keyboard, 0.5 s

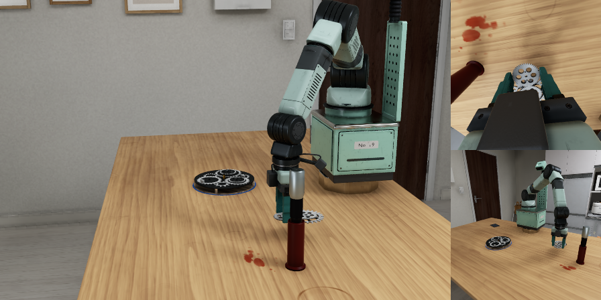R 144 519 1287, -1 100 0, -14 0 99, 57. Camera 594, 0 26 97, 100 2 0

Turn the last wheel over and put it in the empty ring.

> a29 r31 w71 i1 e17 j14 x9
